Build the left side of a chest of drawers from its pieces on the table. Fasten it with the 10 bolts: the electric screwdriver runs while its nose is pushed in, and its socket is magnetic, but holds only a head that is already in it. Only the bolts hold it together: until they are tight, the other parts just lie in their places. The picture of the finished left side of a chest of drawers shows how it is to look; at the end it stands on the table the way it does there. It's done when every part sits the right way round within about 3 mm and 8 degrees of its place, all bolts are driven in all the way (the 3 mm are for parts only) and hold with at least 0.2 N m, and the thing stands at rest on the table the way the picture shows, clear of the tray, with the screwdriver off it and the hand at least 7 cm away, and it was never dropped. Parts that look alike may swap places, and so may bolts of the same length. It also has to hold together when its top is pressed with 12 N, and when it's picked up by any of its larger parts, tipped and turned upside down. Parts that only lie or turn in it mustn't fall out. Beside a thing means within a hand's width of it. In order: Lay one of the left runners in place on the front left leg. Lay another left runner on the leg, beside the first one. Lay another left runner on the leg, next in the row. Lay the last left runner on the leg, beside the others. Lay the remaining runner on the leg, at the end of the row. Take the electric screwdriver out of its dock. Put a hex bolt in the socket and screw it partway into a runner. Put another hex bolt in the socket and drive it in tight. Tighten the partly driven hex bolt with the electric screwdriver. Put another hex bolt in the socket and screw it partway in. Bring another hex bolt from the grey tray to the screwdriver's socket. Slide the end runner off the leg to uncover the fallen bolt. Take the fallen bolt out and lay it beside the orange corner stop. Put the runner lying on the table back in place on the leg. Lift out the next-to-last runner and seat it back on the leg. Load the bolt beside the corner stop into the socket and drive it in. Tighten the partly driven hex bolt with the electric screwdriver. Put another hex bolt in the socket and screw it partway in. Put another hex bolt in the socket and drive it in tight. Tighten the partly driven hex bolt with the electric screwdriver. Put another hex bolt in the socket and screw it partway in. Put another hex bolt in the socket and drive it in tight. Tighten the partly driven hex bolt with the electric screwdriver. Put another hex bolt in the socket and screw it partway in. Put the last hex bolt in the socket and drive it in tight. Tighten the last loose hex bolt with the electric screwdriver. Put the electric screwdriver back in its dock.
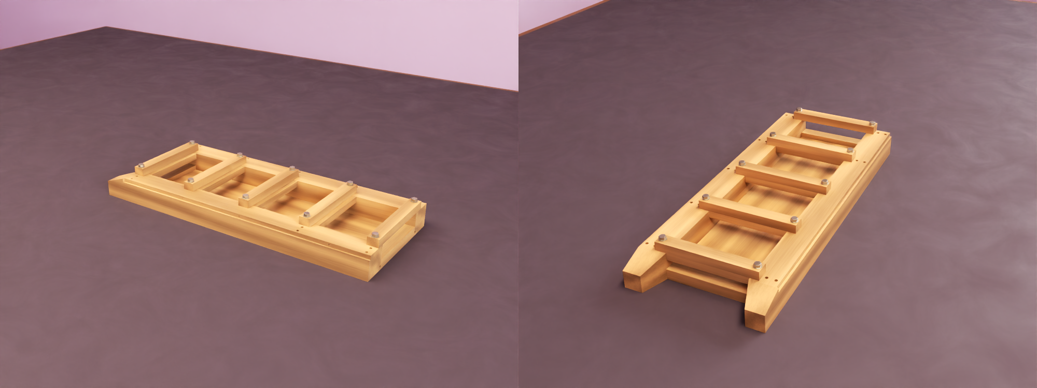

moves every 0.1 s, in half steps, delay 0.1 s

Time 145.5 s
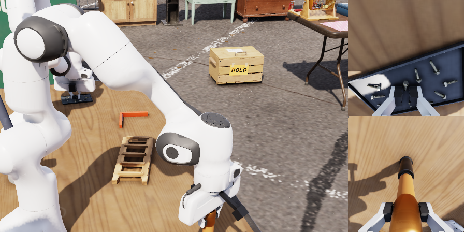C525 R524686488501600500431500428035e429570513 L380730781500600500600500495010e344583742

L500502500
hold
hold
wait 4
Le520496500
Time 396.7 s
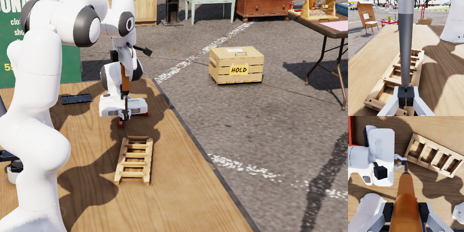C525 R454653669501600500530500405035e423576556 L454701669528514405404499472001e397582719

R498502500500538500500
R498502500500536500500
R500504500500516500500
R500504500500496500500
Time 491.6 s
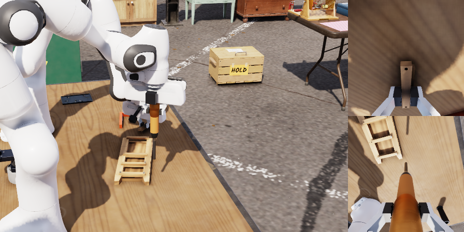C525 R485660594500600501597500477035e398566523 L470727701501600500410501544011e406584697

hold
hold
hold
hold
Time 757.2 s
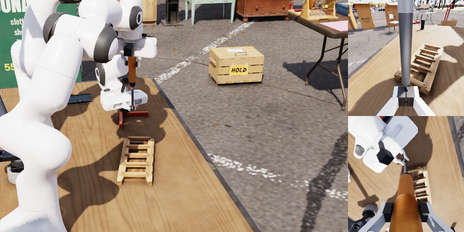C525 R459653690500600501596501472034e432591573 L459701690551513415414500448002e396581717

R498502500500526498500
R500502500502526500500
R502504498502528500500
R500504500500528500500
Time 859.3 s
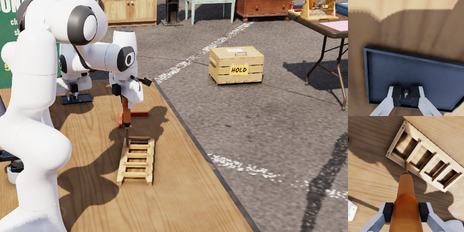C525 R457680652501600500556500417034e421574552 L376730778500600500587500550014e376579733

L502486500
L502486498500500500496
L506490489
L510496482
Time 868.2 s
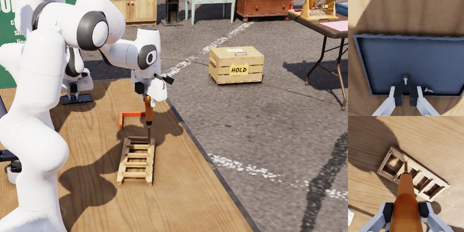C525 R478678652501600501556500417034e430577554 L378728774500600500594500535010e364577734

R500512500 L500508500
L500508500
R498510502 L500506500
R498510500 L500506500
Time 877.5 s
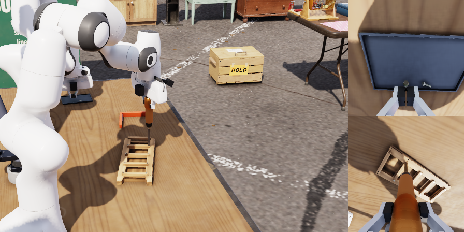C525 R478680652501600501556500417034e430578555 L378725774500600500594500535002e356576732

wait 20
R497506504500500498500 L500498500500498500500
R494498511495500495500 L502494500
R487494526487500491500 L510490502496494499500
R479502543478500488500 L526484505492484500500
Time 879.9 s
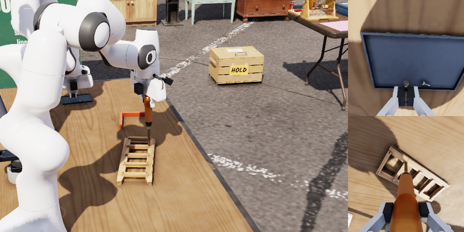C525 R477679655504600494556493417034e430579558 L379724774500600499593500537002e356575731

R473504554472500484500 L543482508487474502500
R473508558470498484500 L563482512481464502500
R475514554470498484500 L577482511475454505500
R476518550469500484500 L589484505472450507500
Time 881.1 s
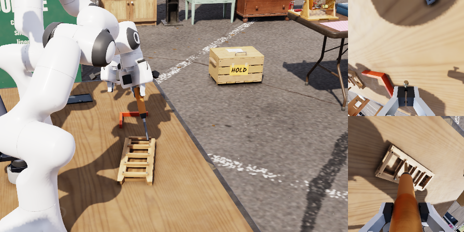C525 R467676674520591463558458430034e429598581 L430714767501585447510553584002e368583741

R486434532513472519500 L575482449472458529500
R485428536516468521500 L566484442472458531500
R485428536518464522500 L559486436471460533500
R485430536519462520500 L555488427470462537500
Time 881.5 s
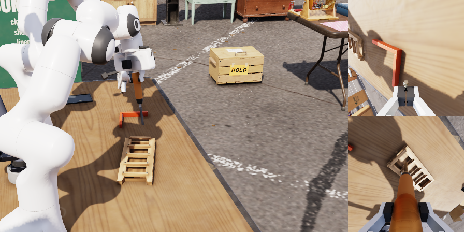C525 R464662681513597477579476443034e430594578 L445710754502572430470567568002e375587744

R485432536519462520500 L550488422472464539500
R485436534519464518500 L545486417472468539500e523516508
R486446530520466514500 L539486416472470541500
R487462524518472512500 L533490415471470543500
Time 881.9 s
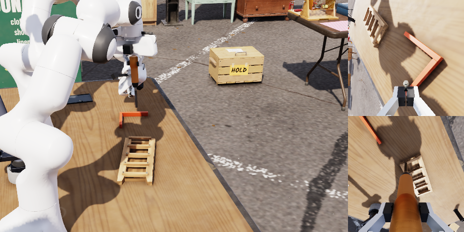C525 R461649688504600494594494466034e431592575 L455707737501556417435564542002e381590746

R493482517513480509500 L525490413471472545500
R496496511507488503500 L515488409471476545500
R495504507504494503500 L508486408471480547500
R497508504 L503484409471482547500
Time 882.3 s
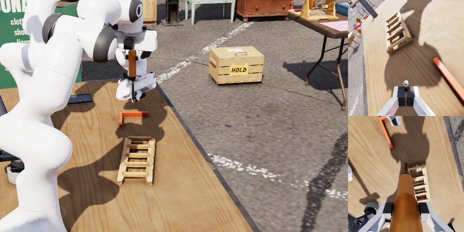C525 R459647691500600501597500476034e432592574 L460705717502537407410542515002e386592745

R500508500502500500500 L501486413472484548500e514510503
L494488415475486546500
L490492423478490541500
L492494435482494531500
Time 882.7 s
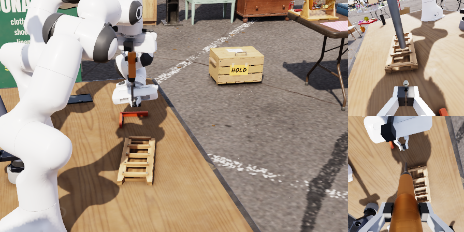C525 R459648691500600502597501476034e432591574 L459702699502519402401510500002e389594745

L493496450488496522500
L498498469494498511500
L499500484497500504500
L499500494
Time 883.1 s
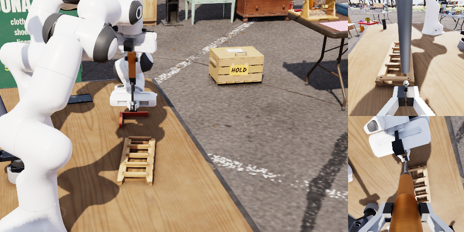C525 R459648691500600502597501476034e432591574 L459701691502513401400499498002e391595745

hold
hold
L500500500
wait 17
R500504498
R499518496
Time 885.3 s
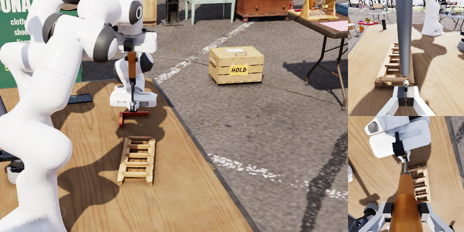C525 R459648691500600502597501476034e432591573 L458701691502513401400499498002e391595745

R499524494
R499518496
R500508500
R500506500
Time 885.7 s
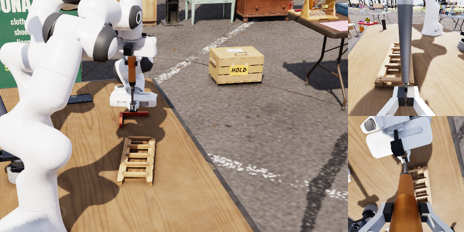C525 R459653690500600502597501476034e432591573 L458701691502513401400499498002e391595745

hold
R500502500
R500502500
hold
R500502500 L500498500
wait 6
R500500500
R500498500
R500496500500514500500
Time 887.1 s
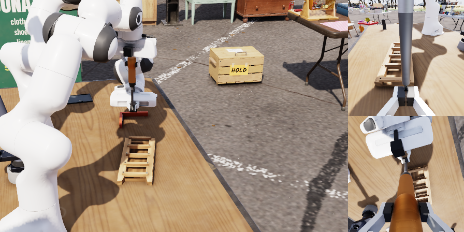C525 R459653690500600502597501476034e432591573 L458701691502513401400499498002e391595745

R500498500500528500500
R500500500500522500500
R500504500
R500504500500502500500
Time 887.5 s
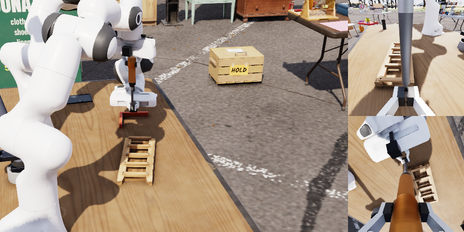C525 R459653690500600502593501463034e432591573 L458701691502513401400499498002e391595745

R500504500500504500500
R500502500500504498500
hold
hold
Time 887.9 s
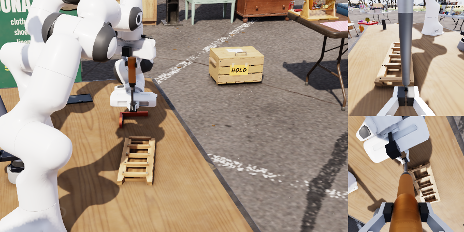C525 R459653690500600502592501461034e431590573 L459702691502513401400499498002e391595745

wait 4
R500498500
R500496500500508500500
R500496500500522500500
R500500500500526500500
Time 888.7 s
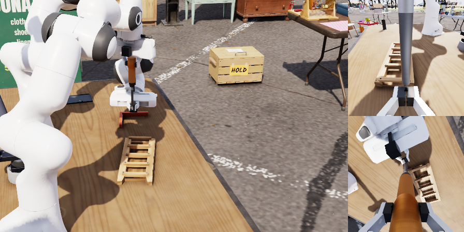C525 R459653690500600502590501456034e431590573 L458701691502513401400499498002e391595744

R500502500
R500504500500504500500
R500502500500504498500
R500502500500504498500
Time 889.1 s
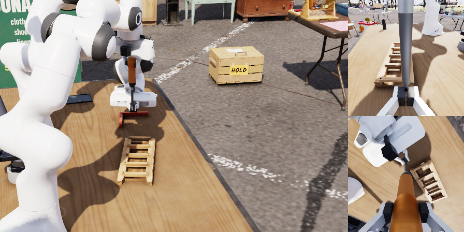C525 R459653690500600502585501447034e431590573 L458702691502513401400499498002e391595745

R500502500500502500500
hold
hold
hold
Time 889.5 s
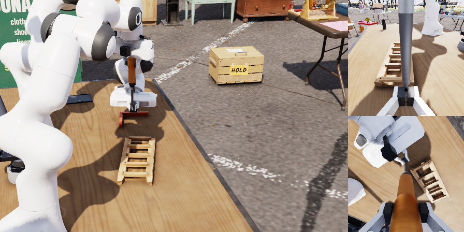C525 R459653690500600502584501446034e431590573 L458702691502513401400499498002e391595745

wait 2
R500500500
R500496500500502500500
R500496500500514500500
R500498500500528498500
R500500502500522498500
R502502500500508500500
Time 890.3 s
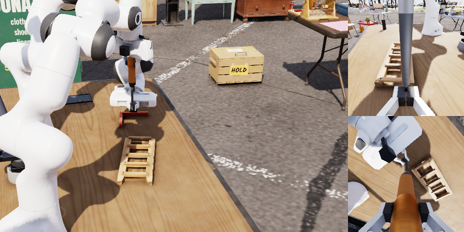C525 R459653690501600502576500435034e430590573 L459701691502513401400499498002e391595745

R502500500500502500500
R500500500500504498500
R498500500500504498500
R500500500
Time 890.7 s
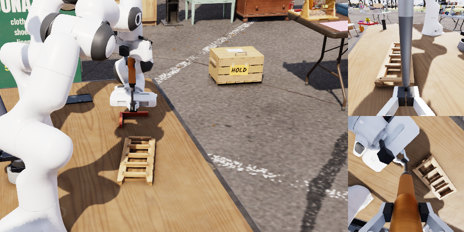C525 R459654690501600502574501433034e430590573 L459701691502513401400499498002e391595745

hold
hold
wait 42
L500500500500500500515
L500500498500500500508
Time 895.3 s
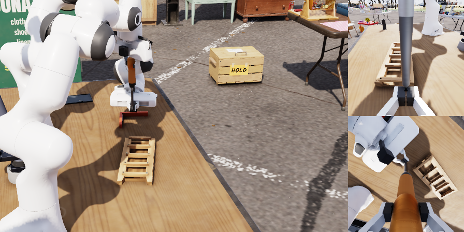C525 R459654690500600502574501433034e430590573 L459701691502513401400499498004e391595745

L500500502
L498498508
L498500522502500498503
L495504536505502493500
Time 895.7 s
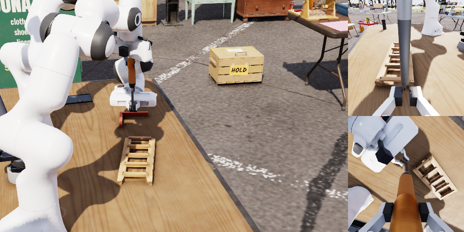C525 R459654690501600502574501433034e430590573 L458701693502514401400500498010e390594745

R503500496 L492508553509504483500
R508504489 L487510569517506473500
R520510479 L478512581523508464500
R532516470 L471514586529512457500e466476496
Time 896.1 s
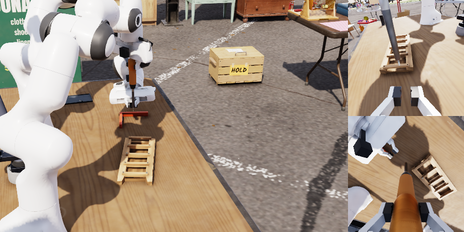C525 R461655688501600502574501433034e431589572 L455703707502525403402519503013e386592745

R545524456 L467516587531516453500
R551530445 L463514585533520453500
R554534441 L459514584533522453500
R551536445 L458516581533524455500
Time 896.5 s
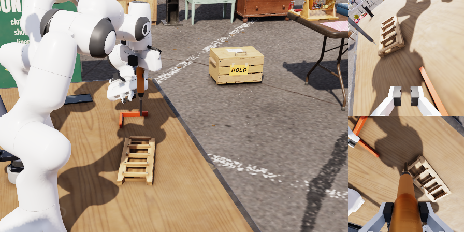C525 R471662677501600502574501433034e432585565 L447707725502547412416549524013e379587742

R542536453 L455518577535528458500
R531534465 L451518574534532460500
R519532477 L448516571534534462500
R510528490 L444516571533534464500
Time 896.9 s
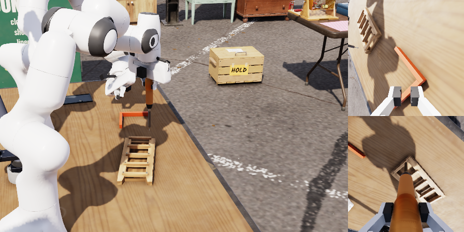C525 R478670669501600502574501433034e434584562 L436710742501567426443562555013e374582738

R504520499 L442514566533536464500
R500512500 L437514563533540468500e472480476
R500506500 L434514558534542470500
L431516554534542472500
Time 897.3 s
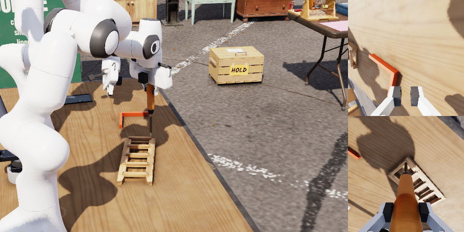C525 R479673669501600502574501433034e435584563 L423713756501583444479555581013e369577733

L430516548533544476500
L430516546535546478500
L429514543534548480500
L425514539534548484500
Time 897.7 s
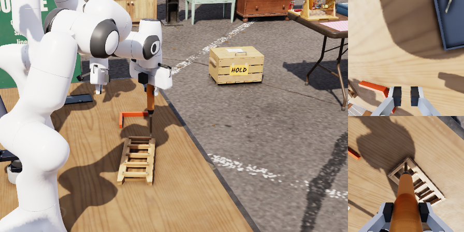C525 R479674669501600502574501433034e435585563 L408717766501594466519534592013e365574728

L424516534533550488500
L423516530532550490500
L428518527532546494500
L437522520527540497500
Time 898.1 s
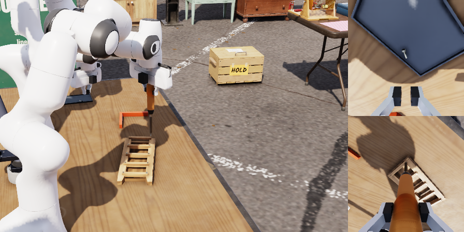C525 R479674669501600502574501433034e435584563 L392720773500599489554509584013e361573726

L455528514521530498500
L470530508513520498500
L483526505506510501500
L492520500504504501500
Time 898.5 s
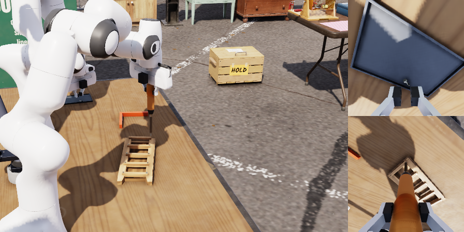C525 R479674669501600502574501433034e435584563 L384726776500600500568500574013e360576733

L498512500
hold
L500500500
hold
L500500500
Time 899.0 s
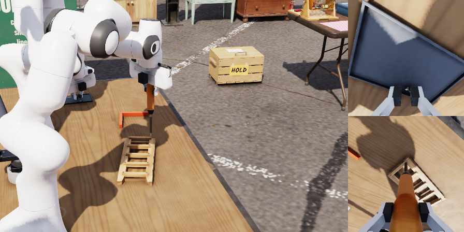C525 R479674669501600502574501433034e435585563 L384727775500600500568499573013e361577735

hold
hold
hold
hold
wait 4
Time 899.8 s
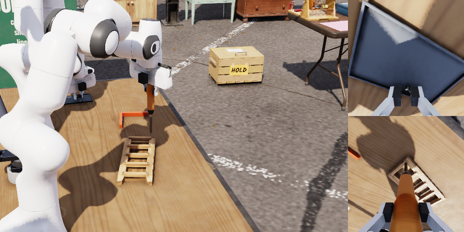C525 R479674669501600502574501433034e435585563 L384727775500600500568499573013e361577735

hold
hold
hold
hold
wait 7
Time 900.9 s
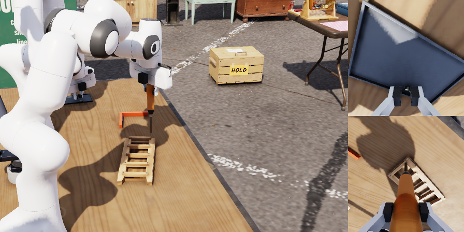C525 R479674669501600502574501433034e435585563 L384727775500600500568499573013e361577735

hold
hold
hold
hold
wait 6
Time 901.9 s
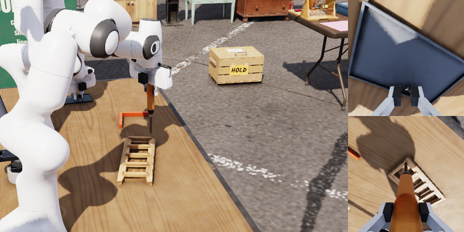C525 R479674669501600502574501433034e435585563 L384727775500600500568499573013e361577735

hold
hold
hold
hold
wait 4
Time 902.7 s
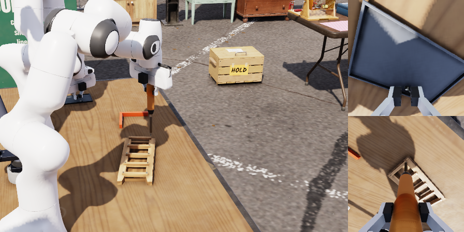C525 R479674669501600502574501433034e435585563 L384727775500600500568499573013e361577735

hold
R498500500 L502504500
R496504497 L504508499
R496504497 L502508498
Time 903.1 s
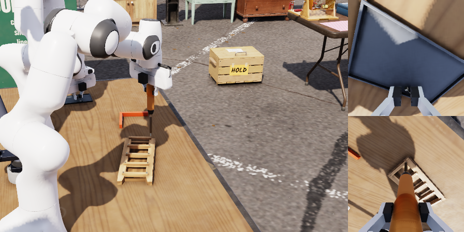C525 R479674669501600502574501433034e435584563 L384728775500600500568500573013e362578736

L502506500
R500500500 L500506500
R500502500 L500506500500500502500
R500504500 L500506500
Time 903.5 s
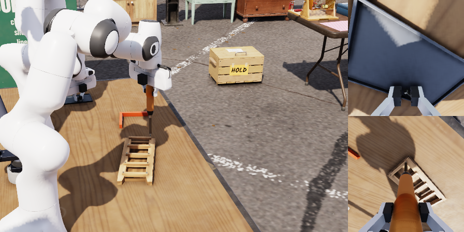C525 R478675669501600502574501433034e435584563 L385729775500600500568500573013e363579737

R500504500
R500502500
R500500500 L500500500500500500488
hold
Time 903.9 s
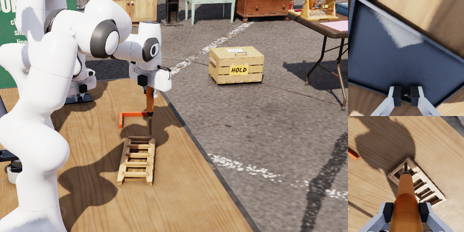C525 R478676669501600502574501433034e435585563 L385730775500600500568500573013e364579738

hold
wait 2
L500498500
L500492500
L500490502
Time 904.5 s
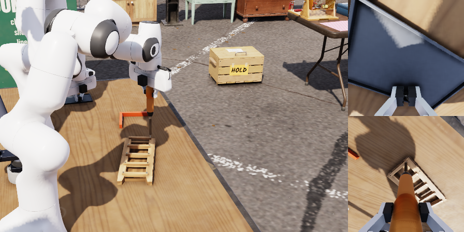C525 R478676669501600502574501433034e435585563 L385730775500600500568500573006e363579737

L499490506
L495494515
L493496525
L492504523
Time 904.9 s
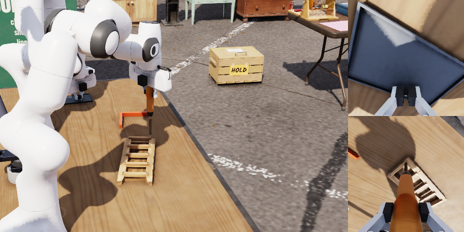C525 R478676669501600502574501433034e435585563 L384728778499600500568500573006e361578736

L495508515
L499510506
L502506502
L500504500
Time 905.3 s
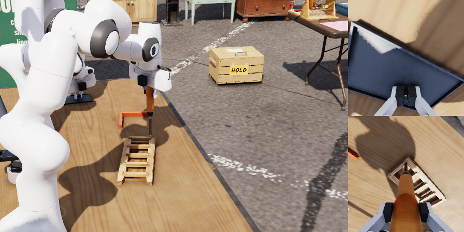C525 R478676669501600502574501433034e435585563 L383729780500600500568500574006e361580739

hold
L500502500
L500502500500500500515
L500500500500500500507
